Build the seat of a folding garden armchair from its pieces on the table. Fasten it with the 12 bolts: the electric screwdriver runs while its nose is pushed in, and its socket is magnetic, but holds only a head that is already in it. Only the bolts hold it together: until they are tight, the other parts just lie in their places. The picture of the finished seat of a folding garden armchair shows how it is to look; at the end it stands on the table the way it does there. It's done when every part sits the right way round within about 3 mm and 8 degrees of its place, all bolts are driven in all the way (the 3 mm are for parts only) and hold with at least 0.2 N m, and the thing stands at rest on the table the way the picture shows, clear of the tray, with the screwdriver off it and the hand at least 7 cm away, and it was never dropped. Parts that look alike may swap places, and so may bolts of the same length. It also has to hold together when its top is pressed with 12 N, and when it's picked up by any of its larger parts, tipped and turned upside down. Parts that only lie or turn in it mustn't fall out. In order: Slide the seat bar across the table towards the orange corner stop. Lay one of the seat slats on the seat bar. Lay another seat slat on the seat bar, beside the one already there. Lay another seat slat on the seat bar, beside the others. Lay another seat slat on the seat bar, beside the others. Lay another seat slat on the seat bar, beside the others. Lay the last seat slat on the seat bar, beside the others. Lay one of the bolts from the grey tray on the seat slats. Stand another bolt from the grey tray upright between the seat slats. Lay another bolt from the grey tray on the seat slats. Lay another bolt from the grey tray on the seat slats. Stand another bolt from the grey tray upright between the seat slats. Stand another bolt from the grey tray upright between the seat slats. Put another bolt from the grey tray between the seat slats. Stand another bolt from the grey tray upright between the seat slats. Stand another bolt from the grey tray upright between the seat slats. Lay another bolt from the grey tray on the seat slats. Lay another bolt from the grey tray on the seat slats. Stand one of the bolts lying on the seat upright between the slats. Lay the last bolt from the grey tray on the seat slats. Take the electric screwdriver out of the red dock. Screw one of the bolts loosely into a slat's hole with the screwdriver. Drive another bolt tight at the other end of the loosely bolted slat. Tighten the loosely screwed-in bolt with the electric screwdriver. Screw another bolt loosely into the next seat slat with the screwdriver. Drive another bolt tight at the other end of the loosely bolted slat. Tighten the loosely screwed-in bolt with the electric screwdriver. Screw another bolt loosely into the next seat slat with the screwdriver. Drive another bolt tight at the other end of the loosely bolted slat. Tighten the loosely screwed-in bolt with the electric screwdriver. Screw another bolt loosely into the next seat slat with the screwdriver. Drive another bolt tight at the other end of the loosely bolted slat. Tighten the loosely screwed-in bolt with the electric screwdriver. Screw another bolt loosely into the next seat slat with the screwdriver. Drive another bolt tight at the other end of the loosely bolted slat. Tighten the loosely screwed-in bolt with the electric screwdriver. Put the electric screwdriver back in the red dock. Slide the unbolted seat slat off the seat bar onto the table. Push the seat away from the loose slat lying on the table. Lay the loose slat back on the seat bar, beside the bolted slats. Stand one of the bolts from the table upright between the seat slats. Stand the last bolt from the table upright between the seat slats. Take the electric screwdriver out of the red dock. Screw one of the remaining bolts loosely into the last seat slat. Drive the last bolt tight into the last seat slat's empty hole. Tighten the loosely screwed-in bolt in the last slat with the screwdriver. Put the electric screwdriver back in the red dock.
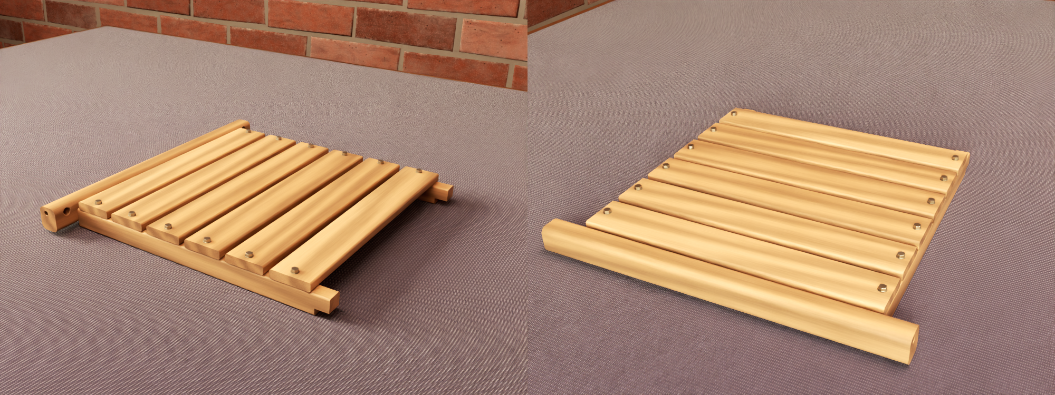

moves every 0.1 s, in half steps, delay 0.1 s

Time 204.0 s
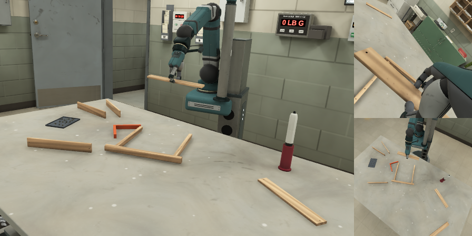C517 R507565583498600502461501408019t517525606i517571607m506545563e551484686

R466572434500494506500
R466572432
R466572432500496504500
R464570432500494506500
